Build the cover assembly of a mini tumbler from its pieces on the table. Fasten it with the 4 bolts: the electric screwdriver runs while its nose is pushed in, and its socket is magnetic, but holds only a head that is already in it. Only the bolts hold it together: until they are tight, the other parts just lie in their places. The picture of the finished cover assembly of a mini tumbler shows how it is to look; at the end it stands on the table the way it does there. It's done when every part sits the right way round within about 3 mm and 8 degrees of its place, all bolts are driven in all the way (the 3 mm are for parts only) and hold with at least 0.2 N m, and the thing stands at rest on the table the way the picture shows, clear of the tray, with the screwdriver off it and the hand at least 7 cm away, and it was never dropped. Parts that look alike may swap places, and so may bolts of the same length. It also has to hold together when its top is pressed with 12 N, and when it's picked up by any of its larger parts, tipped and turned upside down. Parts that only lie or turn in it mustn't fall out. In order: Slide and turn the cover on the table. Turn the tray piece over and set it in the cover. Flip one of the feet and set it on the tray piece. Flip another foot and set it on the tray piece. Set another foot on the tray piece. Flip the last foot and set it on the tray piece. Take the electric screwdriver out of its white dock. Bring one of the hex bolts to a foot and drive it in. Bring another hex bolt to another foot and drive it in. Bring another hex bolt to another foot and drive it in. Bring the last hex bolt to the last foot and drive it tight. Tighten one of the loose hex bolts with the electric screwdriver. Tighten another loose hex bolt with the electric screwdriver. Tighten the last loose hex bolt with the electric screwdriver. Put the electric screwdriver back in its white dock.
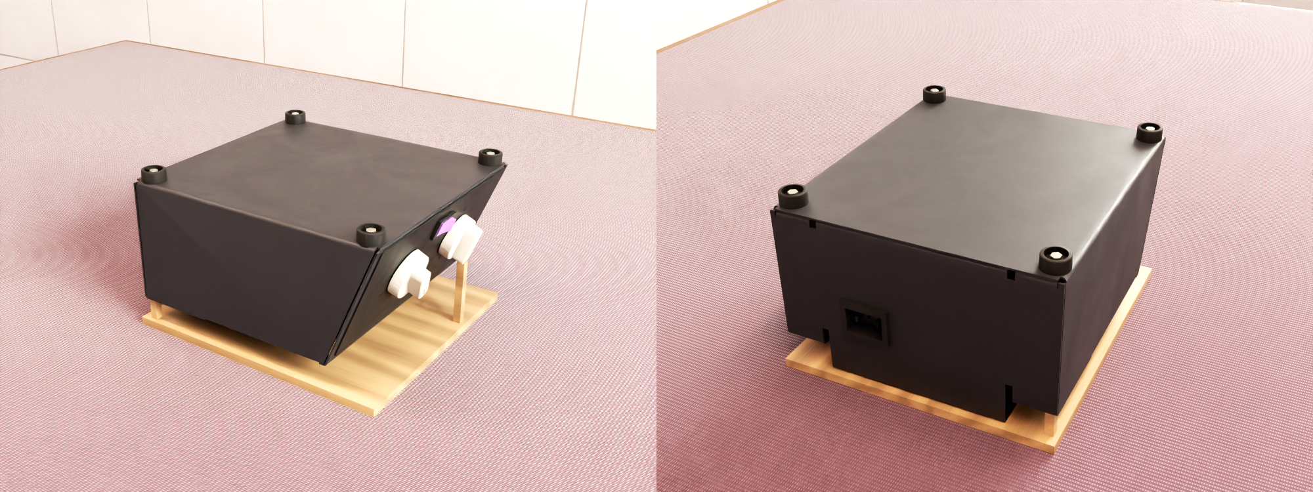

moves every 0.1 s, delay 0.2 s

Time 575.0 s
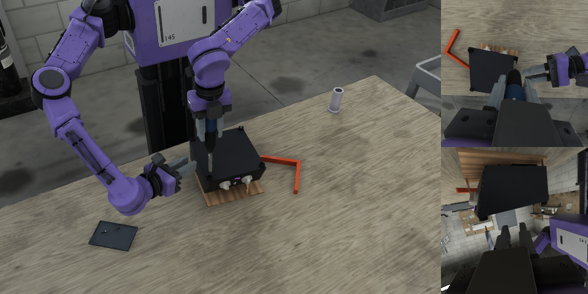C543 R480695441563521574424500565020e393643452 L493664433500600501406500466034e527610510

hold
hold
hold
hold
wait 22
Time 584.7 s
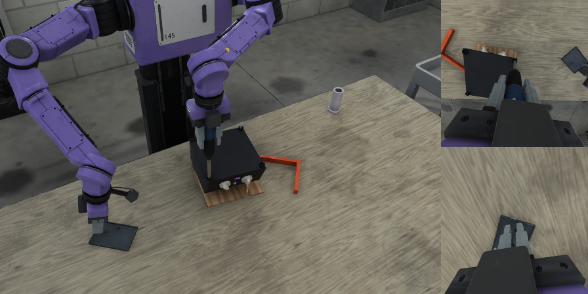C543 R416725405482598494471500596011e376625457 L492670433500600500406500465034e529614509

hold
L501504500
L500504501
hold
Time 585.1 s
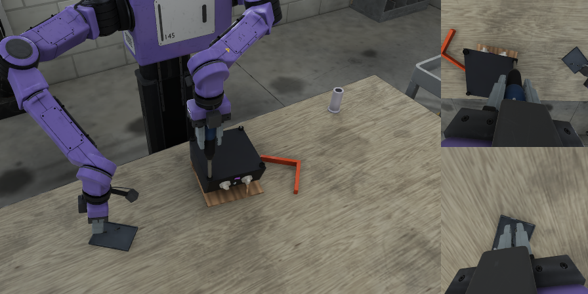C543 R416725405482598494471500596011e376625457 L493670433500600501406500466034e528614509

L499504501
hold
L498503499
hold
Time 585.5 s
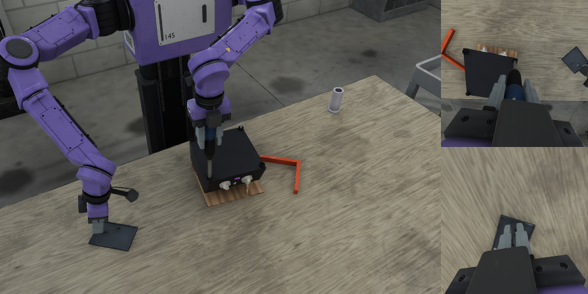C543 R416725405482598494471500596011e376625457 L493671434500600500406500465034e529614509

L499503498
hold
L500503499
hold
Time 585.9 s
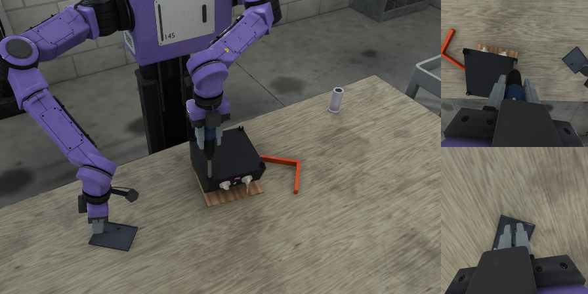C543 R416725405482598494471500596011e376625457 L492671433500600501406501465034e528614509

L500503500
L500502500
L499499500
hold
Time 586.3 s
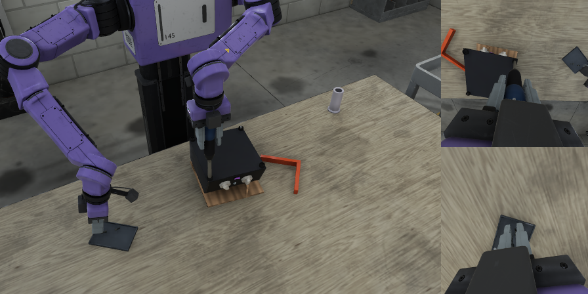C543 R416725405482598494471500596011e376625457 L492671433500600501406500466034e528614509

L499499499
hold
hold
hold
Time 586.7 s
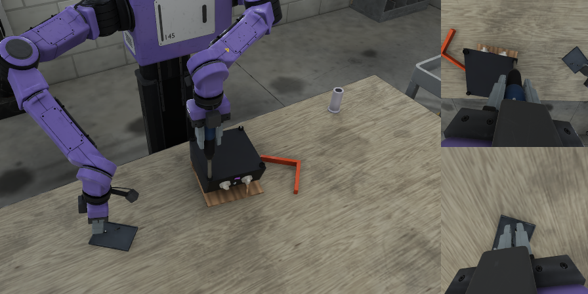C543 R416725405482598494471500596011e376625457 L492670433500600501406500466034e528614509

hold
hold
hold
hold
hold
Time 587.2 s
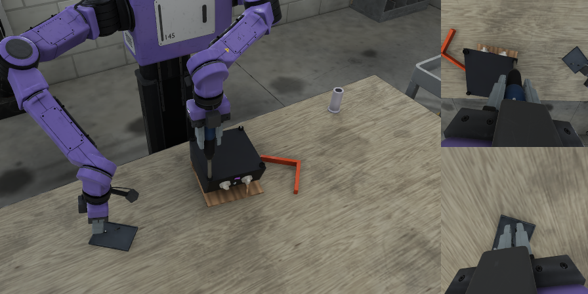C543 R416725405482598494471500596011e376625457 L492670433500600501406501466034e528614509

hold
L500499500
L500497500
L500494500
L501487500
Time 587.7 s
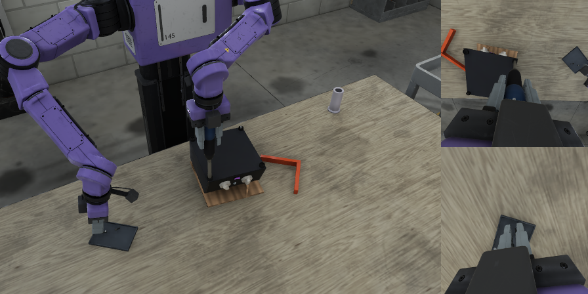C543 R416725405482598494471500596011e376625457 L492670433500600501406501466034e528614509

L501480500499500500500
L502479499
L501483499
L501490499
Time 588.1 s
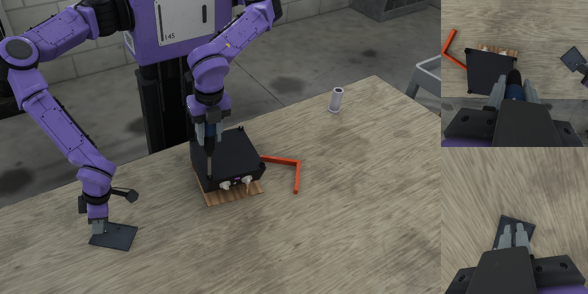C543 R416725405482598494471500596011e376625457 L493666433500600500406500466034e528612509

hold
hold
hold
hold
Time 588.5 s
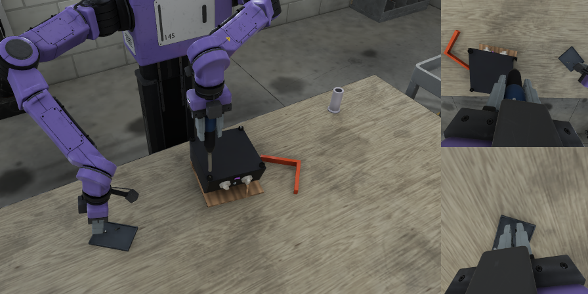C543 R416725405482598494471500596011e376625457 L493663433500600500406500466034e527610509

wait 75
R500501500
R500502500
R500504501
R500505501500501500500 L500499500
R499506501
R499506500
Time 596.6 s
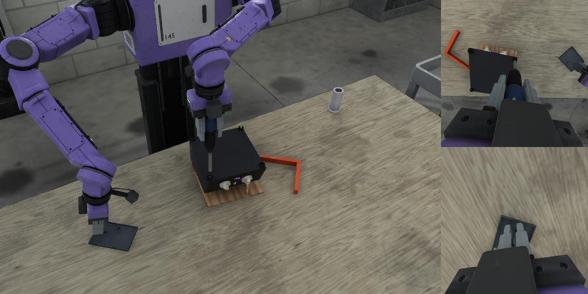C543 R416726405482598494471500596011e376625457 L493663433500600500406500466034e527610509

R499506500
R500505500
R500505500
R500504500
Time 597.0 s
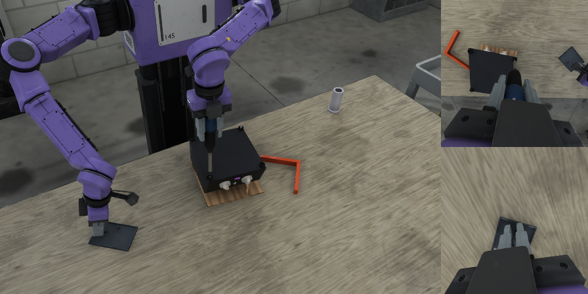C543 R416728405482598495472500596011e377626456 L493663432500600500406500466034e527610509

R499504500
R500503500
R500503501
R500499500
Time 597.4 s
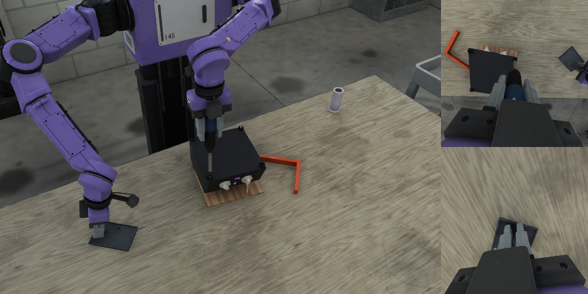C543 R416730405482598495472500596011e378627456 L493663433500600500406500466034e527610509

hold
hold
R500500501
hold
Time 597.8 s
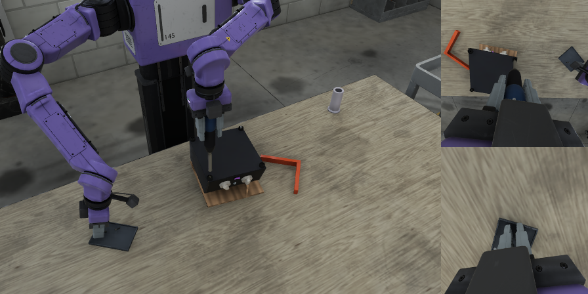C543 R416730405482598495472500596011e378627456 L493663433500600500406500466034e527610509

hold
hold
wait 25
R501500500500500500497
hold
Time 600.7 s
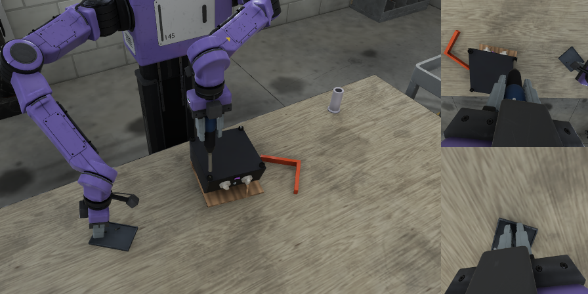C543 R416730405482598495472500596010e378627456 L493663433500600500406500466034e527610509

R501500500500500500497
hold
hold
hold
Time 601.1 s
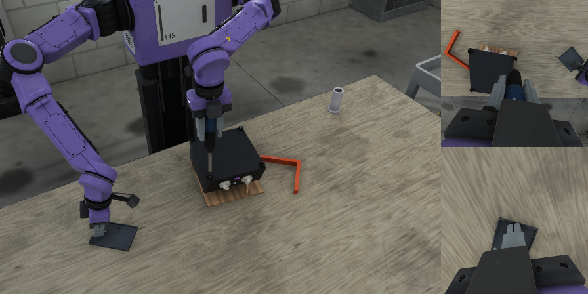C543 R416730405482598495472500596001e378627456 L493663433500600500406500466034e527610509

hold
R500500500499500500504
hold
hold
hold
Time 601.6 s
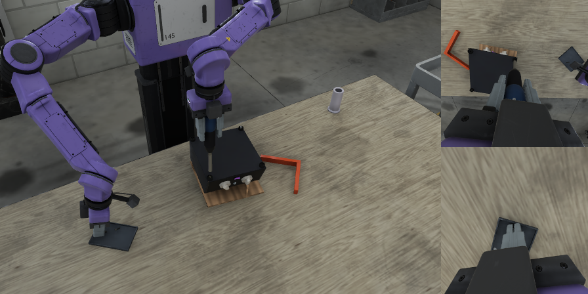C543 R416730405482598494472500596002e378627456 L493663433500600500406500466034e527610509

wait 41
R500499501 L500498503
R500497501 L501496509
R500494501 L502493518
R501491501501500499500 L504488530
